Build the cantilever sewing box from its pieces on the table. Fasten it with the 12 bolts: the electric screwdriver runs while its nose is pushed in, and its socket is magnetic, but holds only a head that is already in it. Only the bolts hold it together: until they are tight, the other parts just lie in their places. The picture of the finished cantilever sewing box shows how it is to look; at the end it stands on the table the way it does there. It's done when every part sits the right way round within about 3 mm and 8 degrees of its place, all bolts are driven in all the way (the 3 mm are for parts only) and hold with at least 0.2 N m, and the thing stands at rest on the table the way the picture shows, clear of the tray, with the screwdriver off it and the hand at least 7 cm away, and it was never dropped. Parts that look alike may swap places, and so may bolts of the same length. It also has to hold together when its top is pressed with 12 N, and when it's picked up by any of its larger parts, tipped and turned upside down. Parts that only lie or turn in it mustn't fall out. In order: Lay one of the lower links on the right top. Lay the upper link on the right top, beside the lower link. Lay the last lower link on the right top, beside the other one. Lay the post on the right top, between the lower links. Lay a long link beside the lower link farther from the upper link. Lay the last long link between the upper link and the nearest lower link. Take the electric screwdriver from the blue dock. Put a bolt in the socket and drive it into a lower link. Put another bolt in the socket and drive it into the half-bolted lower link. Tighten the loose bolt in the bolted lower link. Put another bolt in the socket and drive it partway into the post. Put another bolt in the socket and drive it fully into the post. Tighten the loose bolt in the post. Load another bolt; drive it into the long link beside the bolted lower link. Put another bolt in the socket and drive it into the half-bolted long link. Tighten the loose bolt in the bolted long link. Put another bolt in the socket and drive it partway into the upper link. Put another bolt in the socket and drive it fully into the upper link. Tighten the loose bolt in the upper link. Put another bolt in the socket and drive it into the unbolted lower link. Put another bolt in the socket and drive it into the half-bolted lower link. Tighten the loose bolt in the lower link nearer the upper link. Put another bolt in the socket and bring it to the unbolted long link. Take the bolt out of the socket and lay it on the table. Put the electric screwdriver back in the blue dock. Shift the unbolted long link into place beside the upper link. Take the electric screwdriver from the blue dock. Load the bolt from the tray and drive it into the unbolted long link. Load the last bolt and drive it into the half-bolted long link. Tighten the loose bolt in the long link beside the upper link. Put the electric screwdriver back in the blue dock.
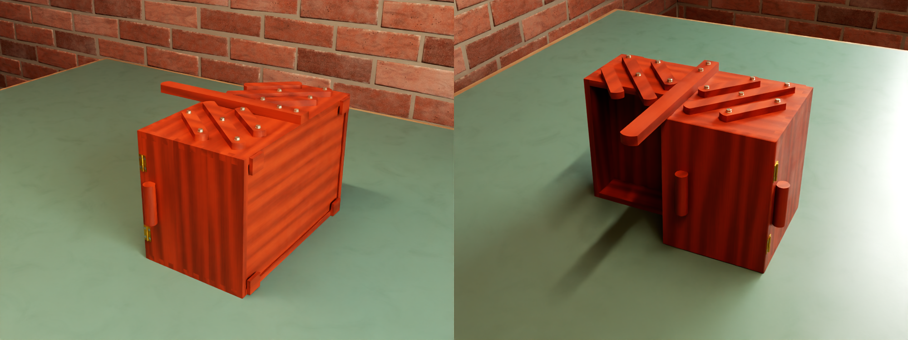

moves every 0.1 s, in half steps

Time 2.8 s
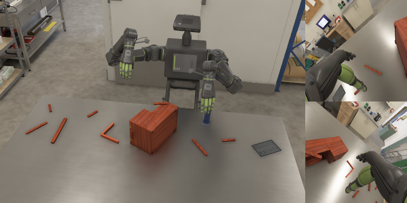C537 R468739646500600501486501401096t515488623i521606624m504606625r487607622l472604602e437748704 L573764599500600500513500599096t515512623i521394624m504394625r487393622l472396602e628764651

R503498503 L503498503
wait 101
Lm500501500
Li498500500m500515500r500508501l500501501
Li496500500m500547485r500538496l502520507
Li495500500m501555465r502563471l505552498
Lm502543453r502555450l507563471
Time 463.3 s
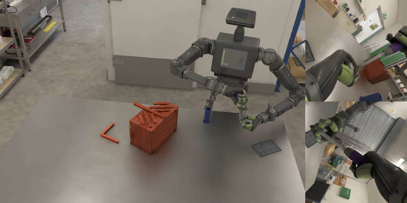C537 R631761593540523411592497540000t535561604i519535571m505534570r491531566l478538554e540750681 L634802610402501520519491598000t518459606i519447608m507455563r490457556l478458551e744794672

hold
Ri501510487
hold
Rl501500500 L497494503
L496492501
L496490501
L495490504
L495490504
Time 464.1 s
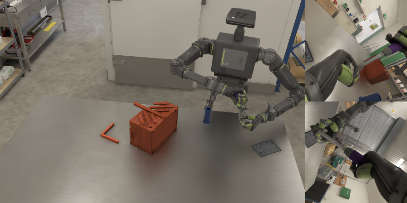C537 R631761593540524411592497540000t535561604i519534571m505534570r491531566l478538555e540749681 L633801610402501520519491598000t517459606i519447608m507455563r490457556l478458551e744793671

L494490502
L494488502
R500502503499500498500 L497488503
L497488503
Lt504488492
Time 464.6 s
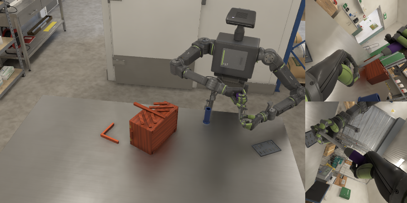C537 R631760593540524411591496540000t535561604i519535571m505534570r491531566l478538555e540749681 L633800610402501519519491598000t517459606i519447608m507455563r490457556l478458551e745792670

hold
hold
hold
hold
hold
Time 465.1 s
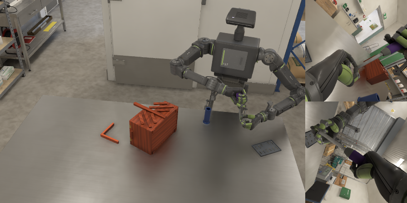C537 R631760593540524411591496540000t535561604i519535571m505534570r491531566l478538555e540749681 L633799610402501520519491598000t517459606i519447608m507455563r490457556l478458551e745792670

Ri502510487 L500498503
L500502503
L501504502
Ri501510487m500509488l501499500 L501504502
L501504502
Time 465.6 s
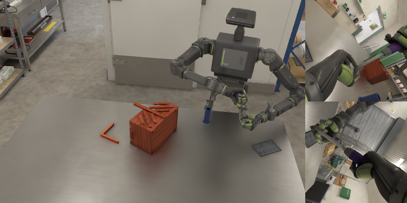C537 R631761593540524411591496540000t535561604i520535571m505534570r491531566l478538554e540750681 L633801610402501520519491598000t518459606i519447608m507455563r490457556l478458551e744793671

hold
Rl501500500
Rr500512485 L500500503
hold
Rl501501500
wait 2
Rr499512485
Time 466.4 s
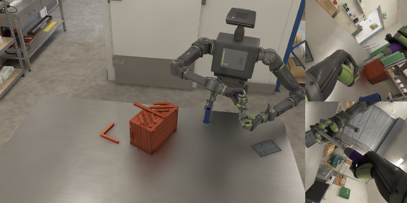C537 R631761593540523411592496540000t535561604i520535571m506534571r491531566l479538555e540750681 L633801610402501520519491598000t518459606i519447608m507455563r490457556l478458551e744794671

hold
hold
hold
hold
hold
hold
hold
Rr498512486
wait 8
Ri500510487
Rr499512486
hold
Rt499503499
hold
hold
Rt499503498
R498496504498500501500i501510487
hold
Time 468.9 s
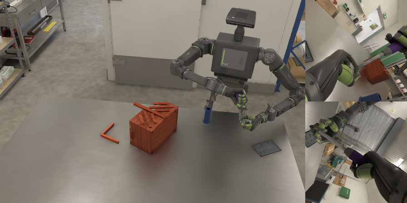C537 R631761593540523411592496540000t535562604i519535571m505534571r491531566l479538555e540750682 L633801610402501520519491598000t519459606i519447608m507455563r490457556l478458551e744793671

Rr500512485
Lt502488492
hold
Rl501500499
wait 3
Ri502510487
Rm500509487r499512485 L500498503
L500500503
hold
Rl501501500
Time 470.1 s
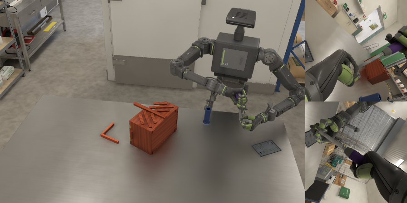C537 R631761593540522411592497540000t536562604i520535571m506534571r491531566l479538554e540751682 L633801610402501520519491598000t519459606i519447608m507455563r490457556l478458551e744794672

hold
Ri501510487
Rr498512486
hold
hold
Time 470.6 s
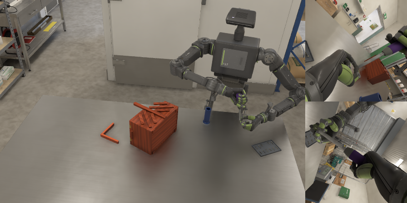C537 R631761593540522411592497540000t536562604i520535571m506534571r491531566l479538554e540751682 L633801610402501520519491598000t519460606i519447608m507455563r490457556l478458551e744794671

hold
Rl501500500
hold
Rm499509487
hold
hold
hold
Ri501510487l501500501
Rm500509487r499512485
hold
hold
Lt501488492
hold
Rl501499500
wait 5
Rl501501499
Ri500510487
hold
Rm500509487r500512485
Ri501510487
hold
hold
hold
Rr499512485l501500500
hold
hold
hold
hold
Lt500488492
hold
Rr498512485
Li503512492
hold
hold
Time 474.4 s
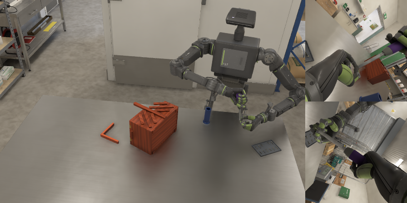C537 R631761593540522411592496540000t535562604i519535571m505534571r491531566l479538554e540751682 L633801610402501520519491598000t519460606i519447608m507455563r490457556l478458551e744794671

L498496501t500492495i502508495
Lt500498499i500502499
Lt500502500i499499500
Ri502510487r499512485 Lt500504500i497496500
Rl501500501 Lt500505500i499495500
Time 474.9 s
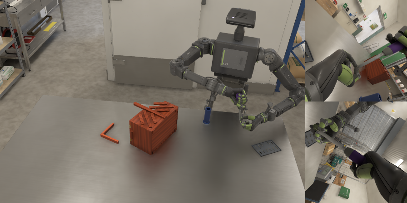C537 R631761593540522411592497540000t535562604i520535571m505534571r491531566l479538554e540750682 L633801610402501520519491598000t519462606i519445608m507455563r490457556l478458551e744793671

Lt500503500
Lt500502500i500497500m500501505r500502503l501502503
L500498503m500501506r500503504l500501503
Lt499501500m500500506r500502507l501502505
Lm500500506l500501502
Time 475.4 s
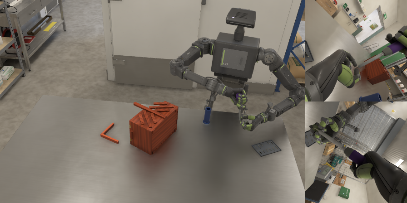C537 R631761593540522411592497540000t536562604i520535571m505534571r491531566l479538555e540750682 L633801610402501520519491598001t518465606i519441608m507456569r490460562l479460555e744794671

Rl501500500 Lt499500500m500500505r500500504l500501502
Lm500501504l500500502
Ri501510487 Lm500500502r500500502l500500502
L503498500r500500502
Rr500512485 L506498501m500500501l500500502
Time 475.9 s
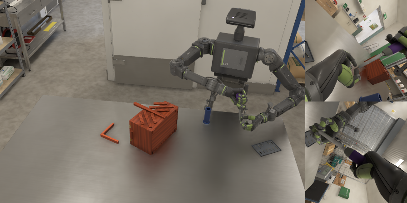C537 R631761593540522411592497540000t536562604i520535571m505534571r491531566l479538555e540750682 L634801610402501519519491598001t518465606i519441608m507456574r490460566l478460558e744794672

R500496503503500500500 L511498501
R500492503 L517498502l500501502
R501478504501504504500l501501499 L523502499
R502458506498506510500 L525508495499502498500
R502434509497510515500 L526508491495510494500
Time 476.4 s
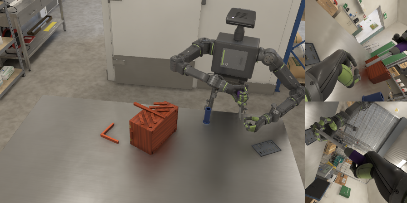C537 R631757593537523410593500538000t536562604i520535571m505534571r491531566l479538554e540743681 L639803609402502520520491598001t518465606i519441608m507457574r490460566l478461560e746794674

R499418508498514520500r499512486 L527508486490516488500
R496400511499518524500 L525506480486522480500
R480404511499518524500l501500500 L521506478485524479500
R441428510498518517500 L519502479483524480500
R408462511500516510500 L516504482484526477500
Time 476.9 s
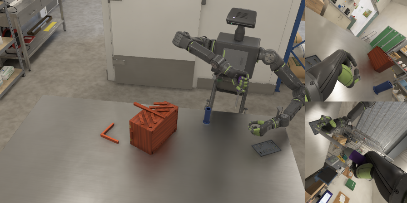C537 R623735595516527405596519522000t536562604i520535571m505534571r491531566l479538554e543706689 L646806604411522539540499592001t518465606i519441608m507457574r490460566l478461560e746788667

R391486510501512504500 L513502479484526477500
R390494508500510500500r498512486 L515502477482524478500
R391500507500510500500i501510486 L517504480482524478500
R395498509501510502500 L519504482484524477500
R393496508501510502500 L517504480482526478500
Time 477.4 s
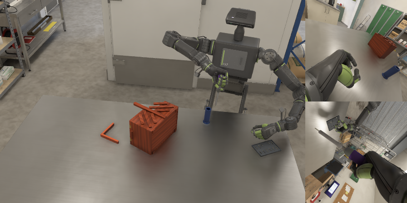C537 R593734597507527404597520512000t536562604i519535571m505534570r491531566l479538554e529711702 L652809598429547553561502580001t518465606i519441608m507457574r490460566l478461560e741783656

R391496507500510500500 L516504479482526478500
R390500505502510499500l501500501 L515506480481524480500
R390500505502510499500 L515506480481522480500
R391498507500510500500r499512486 L515506480478522479500
R394498507501510502500 L517508480476522481500
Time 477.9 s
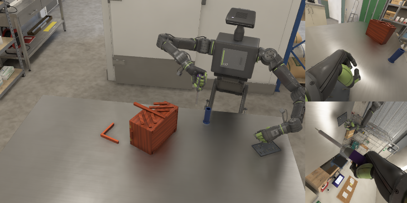C537 R563735598498527404598520503000t536562604i519535571m505534570r491531566l479538555e520721713 L657812592452568555577503564001t518465606i519441608m507457574r490460566l478461560e734779647

R394498507501510502500 L519510479476522481500
R396498506500510500500l501499500 L516510479476520481500i500501500
R391498507502510499500 L518510478475520482500
R394498507503510500500 L516512479473520483500
R394496507501510502500 L518512478472520485500
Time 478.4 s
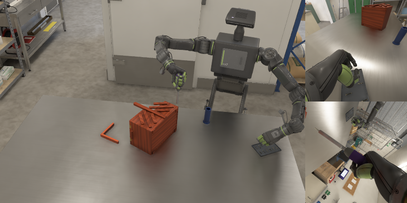C537 R533735600490527404598520495000t536562604i519535571m505534570r491531566l479537555e516727719 L662816585474586544588502547000t518465606i519442608m507457574r490460566l478461560e728775641

R394498507500510500500 L518516478472520485500
R394498507500512500500 L516522479472518485500
R400500505500510500500l501501500 L514528483476516486500e491492492
R423506504501508502500 L511532491484512490500
R451512504 L506532495
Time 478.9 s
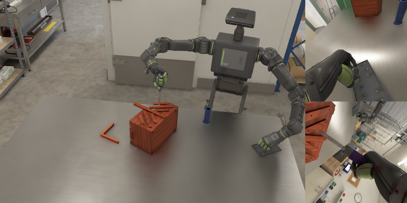C537 R508737601482527405597520487000t535562604i519535571m505534570r491531566l479538555e516730718 L666824580490595528594500534000t518465606i519442608m507457574r490460566l478461560e726773639

R480510504500504500500 L503528500497502500500
R497508503 L501516502
L501506502
hold
Ri501510487
Rr500512486
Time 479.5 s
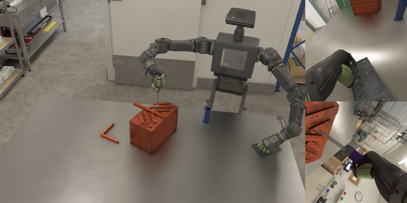C537 R506739601481526405597520486000t535562604i519535571m505534570r491531566l479538555e516731718 L666828579490596527594500533000t518465606i519442608m507457574r490460566l478461560e724775640

Rl501500499
R503496503502500499500
Rr499512486
hold
Rl501500500
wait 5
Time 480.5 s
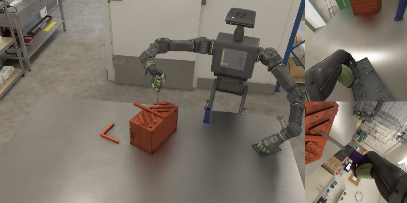C537 R506738601481527406597520486000t535562604i519535571m505534570r491531566l479538554e516731718 L666828579490596527594500533000t518465606i519442608m507457574r490460566l478461560e724775640

hold
hold
Rr498512486
hold
hold
Rl501501501
hold
Rm500509488
Rr499512486
Rl501500500
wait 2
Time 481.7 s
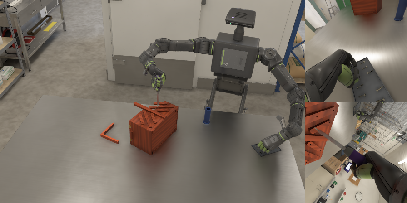C537 R506738601481527406597520486000t535562604i519535571m505534570r491531566l479538555e516731718 L666828579490596527594500533000t518465606i519442608m507457574r490460566l478461560e724775640

hold
Ri502510487
hold
R500498500
R499500496
R502502493
R501502492
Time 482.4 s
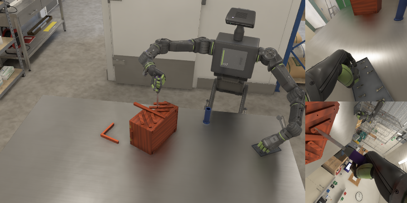C537 R506739600481527406597520486000t536562604i520535571m506534570r491531566l479538555e516731716 L666828579490596527594500533000t518465606i519442608m507457574r490460566l478461560e724775640

R501500492
R499500493
R499498496
R502498499l501499499
R503498500
